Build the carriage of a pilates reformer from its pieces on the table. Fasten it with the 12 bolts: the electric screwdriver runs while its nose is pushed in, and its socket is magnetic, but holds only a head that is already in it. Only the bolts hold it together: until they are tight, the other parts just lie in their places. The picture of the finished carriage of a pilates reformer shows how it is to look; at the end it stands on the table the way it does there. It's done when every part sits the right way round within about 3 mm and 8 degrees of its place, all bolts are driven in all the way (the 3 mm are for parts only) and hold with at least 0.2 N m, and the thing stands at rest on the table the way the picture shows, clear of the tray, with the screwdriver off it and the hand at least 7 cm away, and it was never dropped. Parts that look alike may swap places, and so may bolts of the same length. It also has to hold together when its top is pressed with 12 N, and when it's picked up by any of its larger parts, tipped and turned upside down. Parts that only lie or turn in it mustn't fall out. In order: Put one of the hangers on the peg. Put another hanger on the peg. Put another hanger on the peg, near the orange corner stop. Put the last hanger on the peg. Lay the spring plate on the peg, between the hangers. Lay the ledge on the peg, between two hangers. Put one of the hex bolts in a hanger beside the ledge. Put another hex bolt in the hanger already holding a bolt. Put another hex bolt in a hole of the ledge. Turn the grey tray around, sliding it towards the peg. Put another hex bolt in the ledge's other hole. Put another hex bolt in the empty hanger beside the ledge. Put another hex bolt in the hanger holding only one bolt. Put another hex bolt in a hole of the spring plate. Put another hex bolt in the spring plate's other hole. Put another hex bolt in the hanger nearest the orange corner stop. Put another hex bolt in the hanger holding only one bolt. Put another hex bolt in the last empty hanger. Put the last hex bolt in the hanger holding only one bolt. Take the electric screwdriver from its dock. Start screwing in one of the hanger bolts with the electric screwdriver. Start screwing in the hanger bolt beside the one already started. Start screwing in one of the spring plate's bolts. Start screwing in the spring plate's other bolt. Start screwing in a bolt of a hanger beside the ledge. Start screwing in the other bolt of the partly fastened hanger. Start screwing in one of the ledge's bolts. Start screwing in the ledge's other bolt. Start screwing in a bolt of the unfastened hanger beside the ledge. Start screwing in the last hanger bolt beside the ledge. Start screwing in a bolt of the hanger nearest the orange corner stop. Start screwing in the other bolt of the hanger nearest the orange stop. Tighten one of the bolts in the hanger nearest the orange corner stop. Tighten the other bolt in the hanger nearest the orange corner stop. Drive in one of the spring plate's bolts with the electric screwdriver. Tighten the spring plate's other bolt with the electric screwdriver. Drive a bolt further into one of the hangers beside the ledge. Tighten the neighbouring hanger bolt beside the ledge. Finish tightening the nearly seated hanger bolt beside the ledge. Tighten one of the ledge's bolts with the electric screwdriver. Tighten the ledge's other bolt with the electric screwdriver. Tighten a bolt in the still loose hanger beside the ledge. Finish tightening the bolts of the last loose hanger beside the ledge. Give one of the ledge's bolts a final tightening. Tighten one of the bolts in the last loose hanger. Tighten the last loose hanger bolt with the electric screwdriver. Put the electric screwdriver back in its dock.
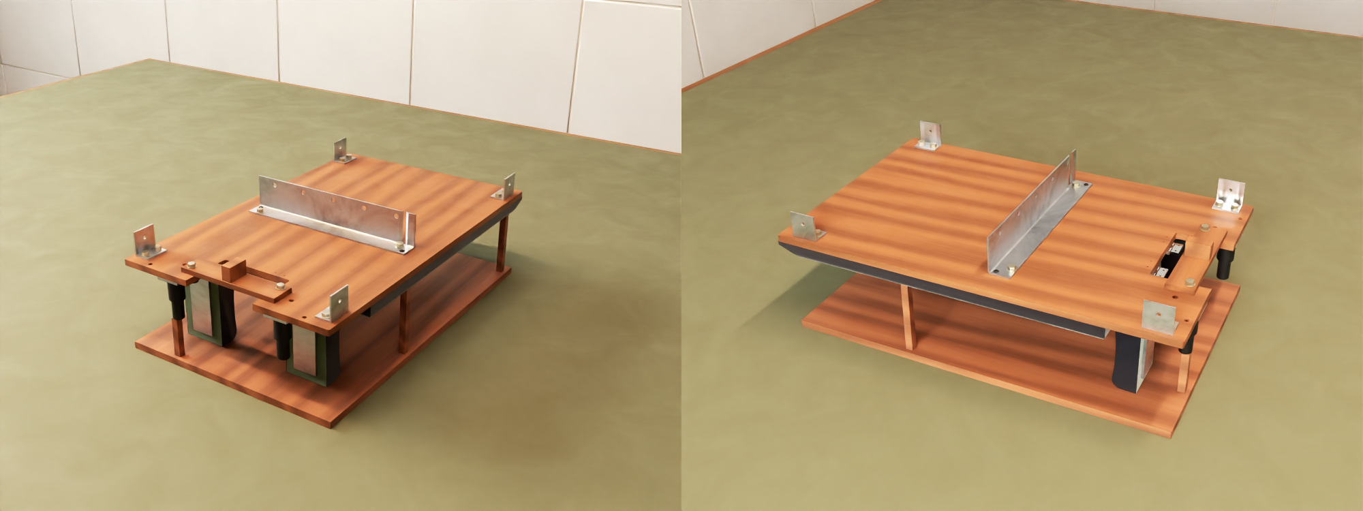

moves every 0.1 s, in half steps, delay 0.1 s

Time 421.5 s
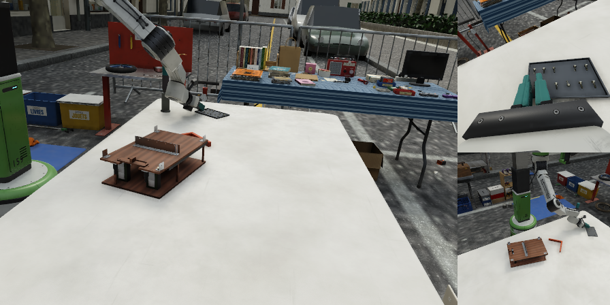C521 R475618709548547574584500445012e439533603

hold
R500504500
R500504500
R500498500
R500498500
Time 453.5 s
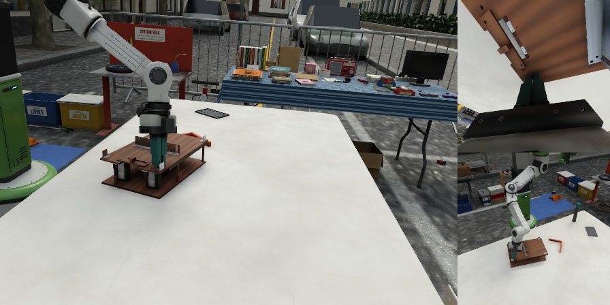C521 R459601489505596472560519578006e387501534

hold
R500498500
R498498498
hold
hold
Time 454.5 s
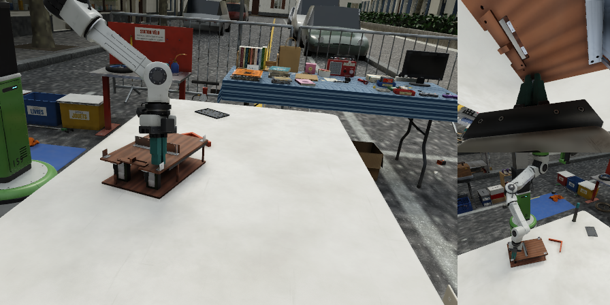C521 R459601489505596472560519578006e387502534

R500500500503500496500
R500500500505500493500
R500500500506500491500
R498502500504500489500
R498502500504500489500
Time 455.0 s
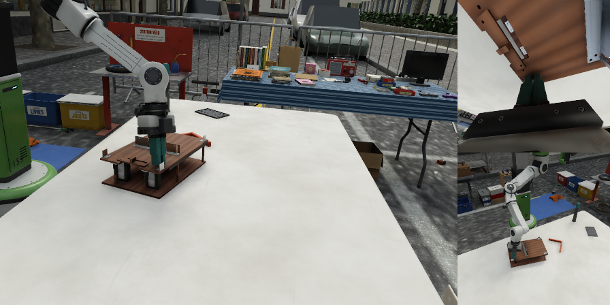C521 R459601488510596475561513578006e385502533

R498500500506500491500
R500500498
R500502498
hold
hold
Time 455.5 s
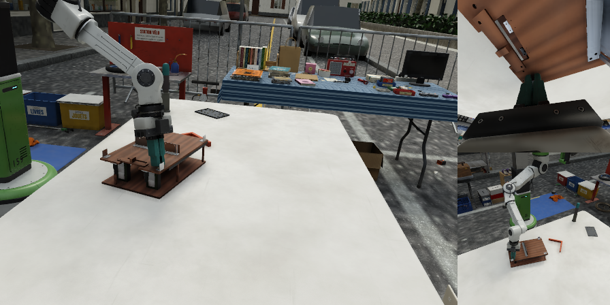C521 R459602488515596478562508578006e382503533

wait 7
R500498500500500500514
R500498500500500500506
hold
hold
hold
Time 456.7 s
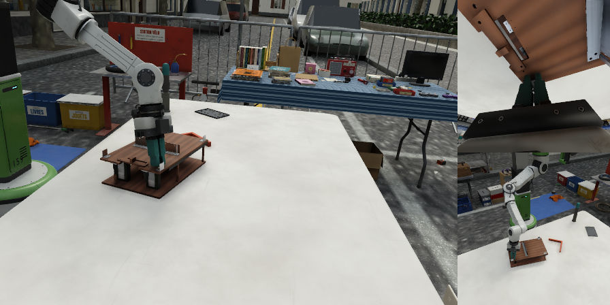C521 R459602488515596478562508578014e382503533

R500498500
R500494500500500500528
R500486502
R498478502
R496472501
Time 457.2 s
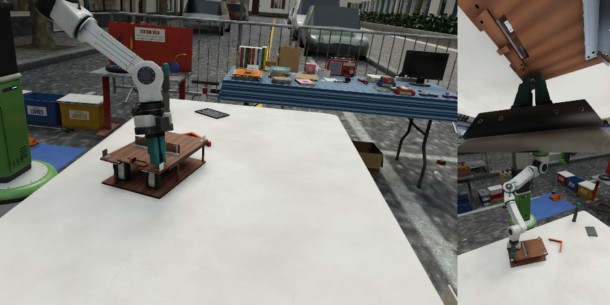C521 R459600488515596478562508578012e381502533

R498466502e487472492
R498466502
R498474502
R500486502
R500494500
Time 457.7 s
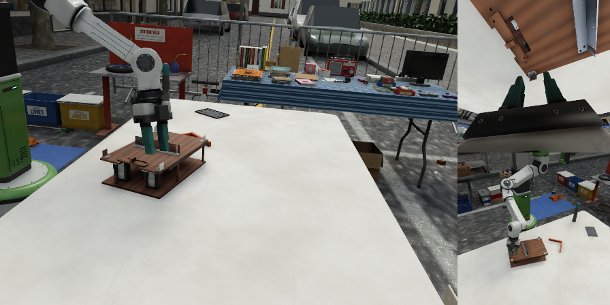C521 R458593489515596478562508578040e378497531

hold
hold
hold
hold
hold
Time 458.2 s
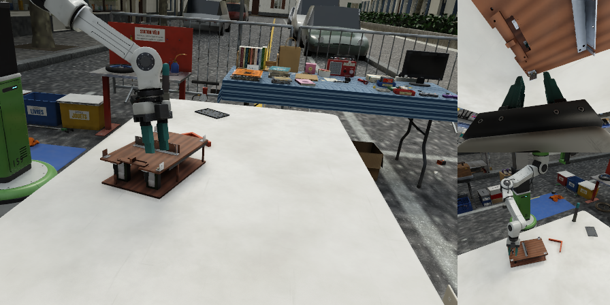C521 R458592489515596478562508578040e378496531

hold
hold
hold
hold
hold
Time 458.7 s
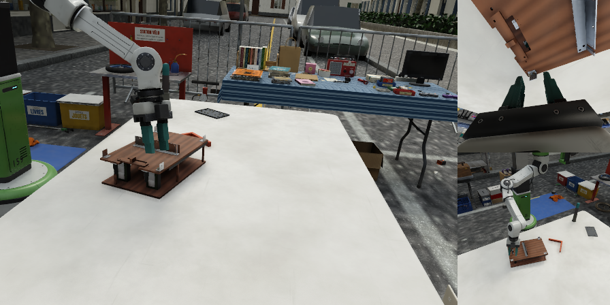C521 R458592489515596478562508578040e378496531

hold
hold
hold
hold
hold
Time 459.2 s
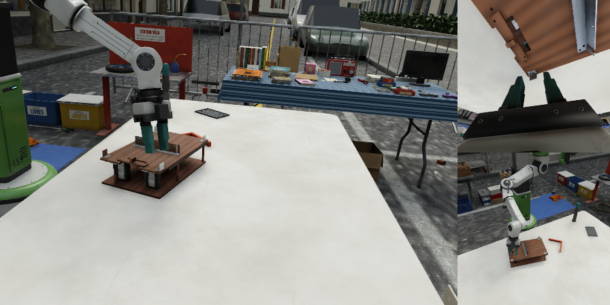C521 R458592489515596478562508578040e378496531

hold
hold
hold
hold
hold
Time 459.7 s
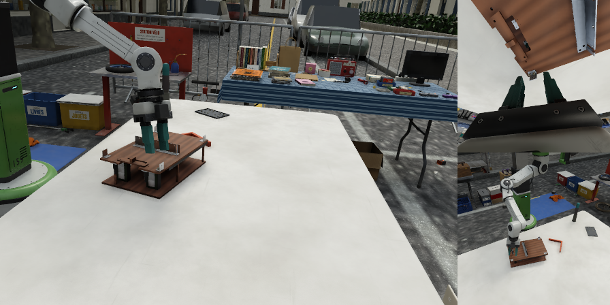C521 R458592489515596478562508578040e378496531

hold
hold
hold
hold
hold
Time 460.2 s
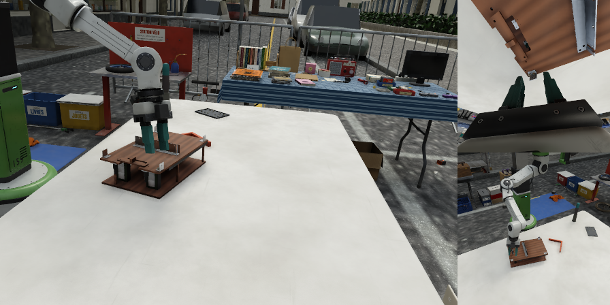C521 R458592489515596478562508578040e378496531

hold
hold
hold
hold
hold
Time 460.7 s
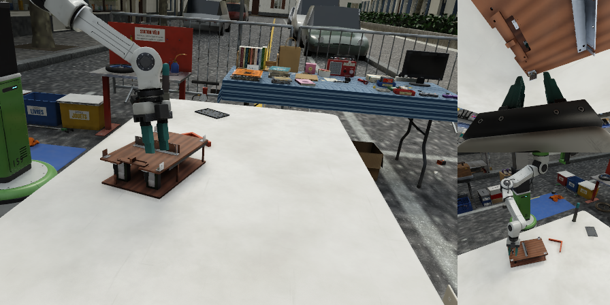C521 R458592489515596478562508578040e378496531

hold
hold
hold
hold
hold
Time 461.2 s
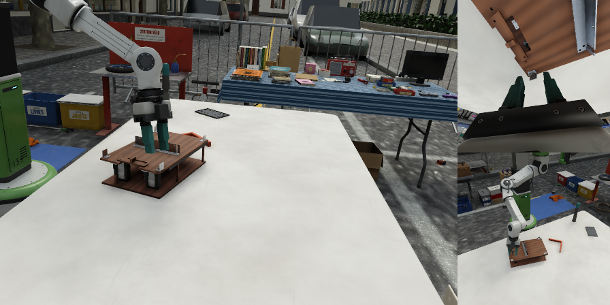C521 R458592489515596478562508578040e378496531

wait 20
R499500504500500500503
R501498516504502501500
R502496535508506501500
R502492557510508502496e496490497
R501490577513510504500
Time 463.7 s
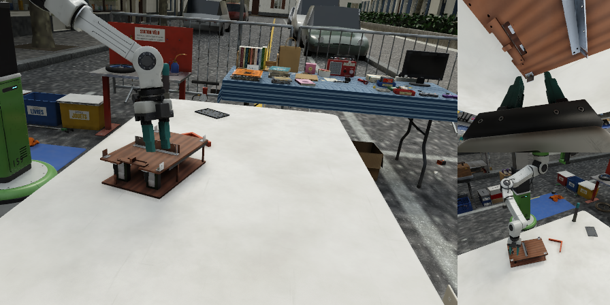C521 R458592493515597481563506577043e378496531

R503486590515512505500
R506484596518514503505e498488498
R508486597520514503514
R508494597519514505500
R505510598517514505500e512512502
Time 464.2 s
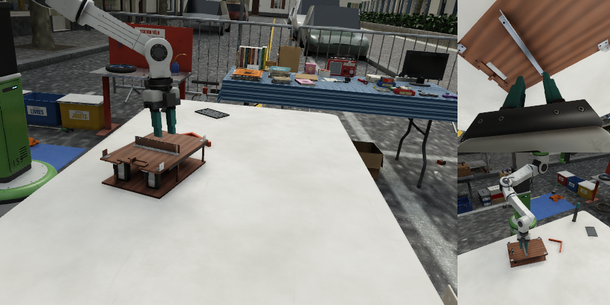C521 R460588516510599493572497570038e377493530

R504522596517514505500
R502526596517512505494
R504522596518512503500e513528508
R506512596518514503500
R505504598519514505500
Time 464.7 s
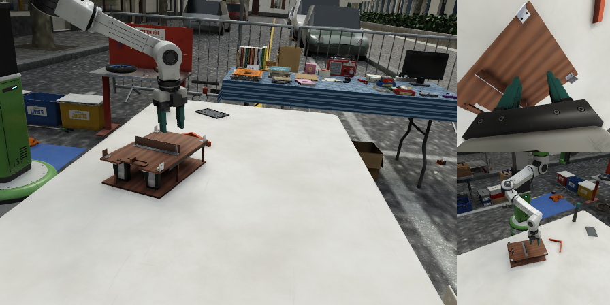C521 R461593542506599508580490559052e379499531

R505502600519514505500e515522509
R505506598519514505500
R506514596518514503500
R505524598518512503500e515540517
R504530594517512505500
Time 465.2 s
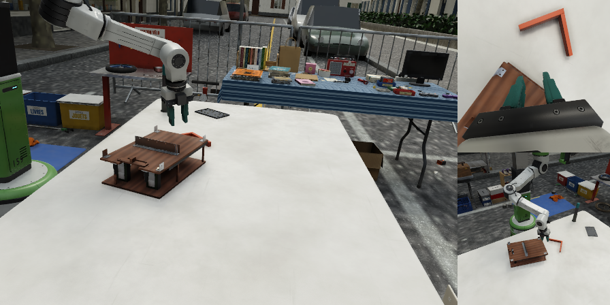C521 R463595569504597524588485546038e383507534

R506530594517514505500
R506526596518514503500
R507518601518514503500e514544527
R509510603518514503500
R509506601517514505500
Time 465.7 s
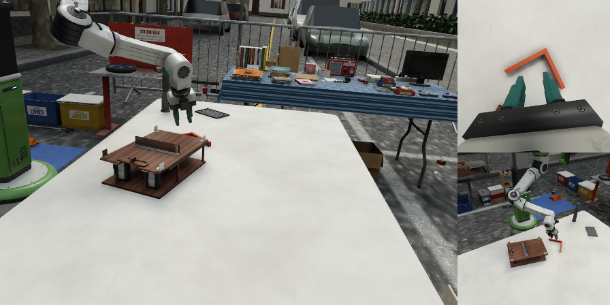C521 R465602595504592540593482531038e388519541

R507506601519514505500e513544531
R507508601520514503500
R505508600520514503500
R507508603518514503500e509548540
R509506601517514505500
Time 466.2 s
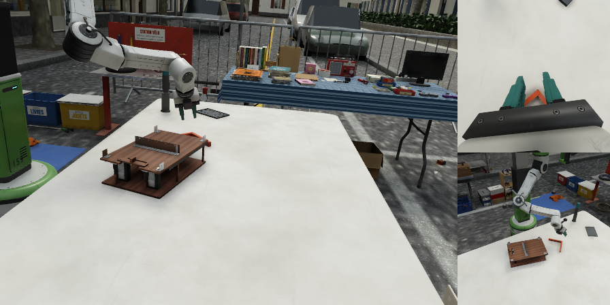C521 R467605623507584554597482516038e391532550

R509506599519514505500
R509506599520516503500e504548549
R507506601518516503500
R507508601518514503500
R507508601520514503500
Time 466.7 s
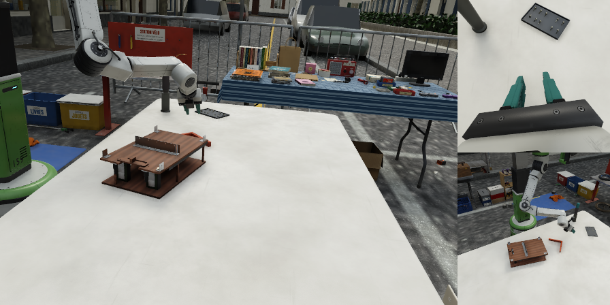C521 R469607650512574566599485499038e394545563

R509508601520516503500e501544565
R511506601518516503500
R509508601517514505500
R509508603517514505500
R509508601518516503500e494536580
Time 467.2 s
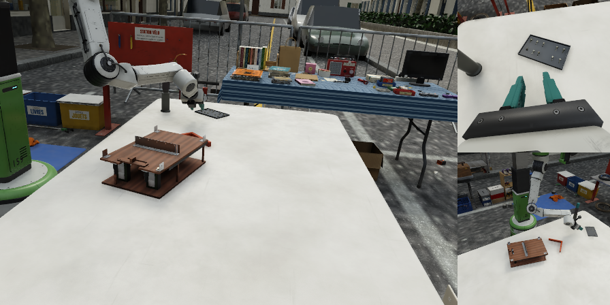C521 R472609678518562576598491484038e394557582

R509506599518516503500
R508504593518514503500
R504504582516512503500
R502504559512510502500
R502504537508508501500
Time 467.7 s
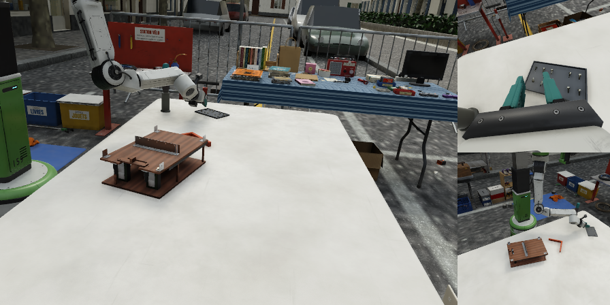C521 R474611702526551582596498471038e393565603

R503502517
hold
hold
R500498500
Re505496495
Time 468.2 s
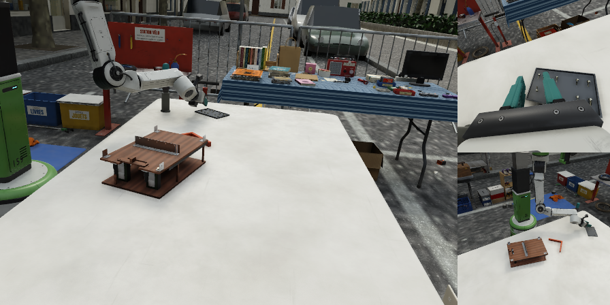C521 R475611709529547583594500467038e392566607

hold
hold
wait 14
R500500500500500500473
R502504498500510500500
R504508499500520500500
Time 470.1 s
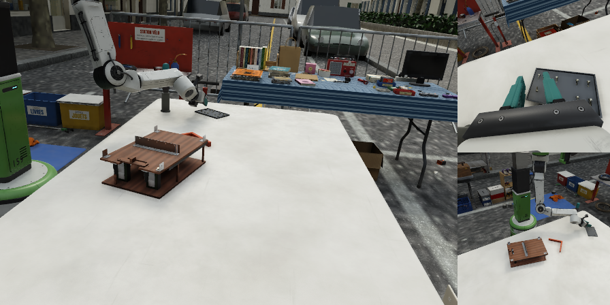C521 R475611709529547583594500467038e393565607

R502508500500516498500
R502508500
R500510500
R498510502
R500510502
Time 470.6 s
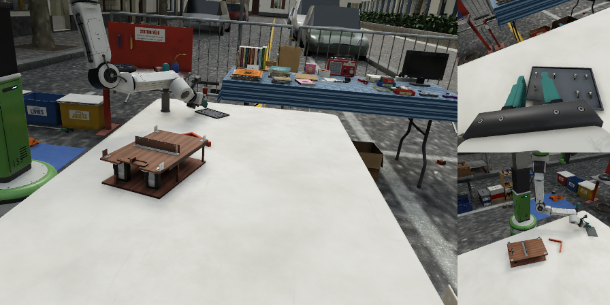C521 R475614709537547580591499458029e386568613

R500510502
R498510500
R498508500
R498508500
R498510500
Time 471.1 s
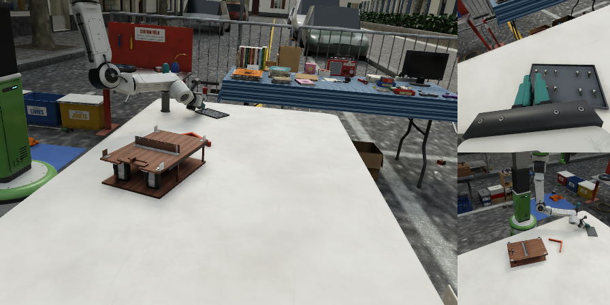C521 R475617709537547580591500458011e386568613

R498508502
R500506502
R500504500
R500504498
hold
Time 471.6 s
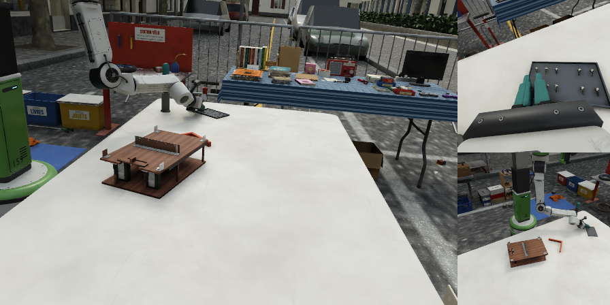C521 R475619709537547580591500458011e387567613

R500504500
R500504500
R500504500
R500506500
R500500500
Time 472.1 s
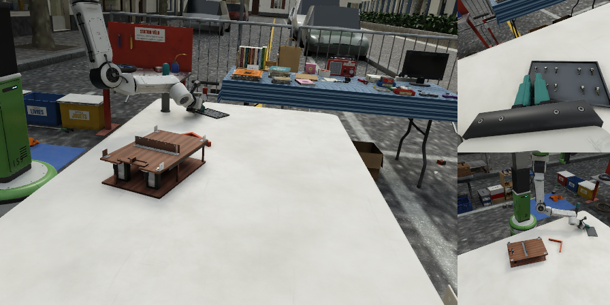C521 R475619709537546580591500458011e388567613

hold
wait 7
R500498500
R500496500500500500489
hold
hold
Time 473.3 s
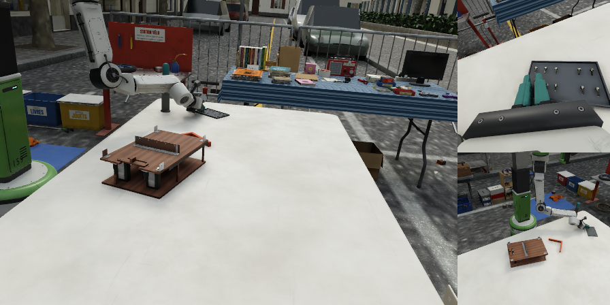C521 R475619709537547580591500458011e387567613

hold
hold
hold
hold
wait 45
R498494500
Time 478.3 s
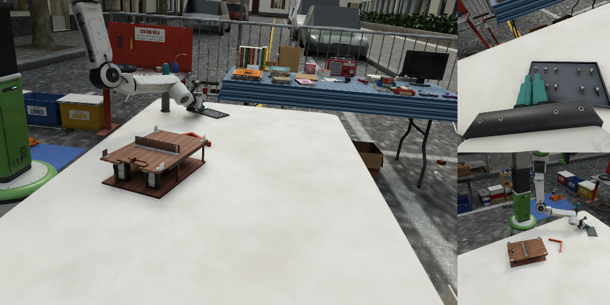C521 R475619709537547580591500458006e387567613

R498488500
R499478496500500502500
R498468489498500502500
R497462469495502503500e476504486
R497468447495504505500
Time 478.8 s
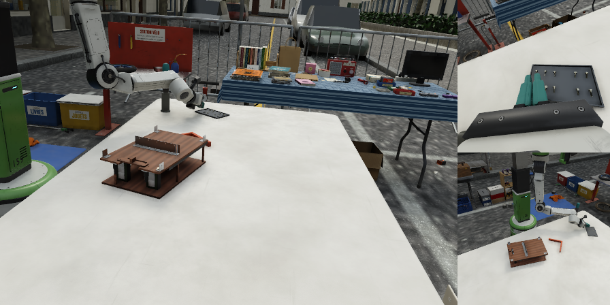C521 R475613707537548580591500458006e384568614

R496478428492506509500e485494447
R493486413490508510500
R493492401488508512500
R493492397488508512500e486486431
R491492397488508512500e480486440
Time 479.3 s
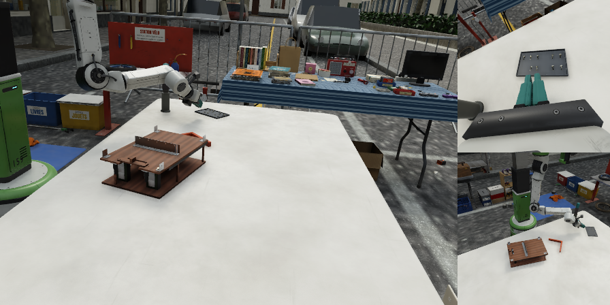C521 R473608685538558572587504451006e379566599

R490492395489508514500e471490456
R490494397489508514500
R489496399488508512500e477484455
R490496397488508512500e472490473
R491494397488508512500
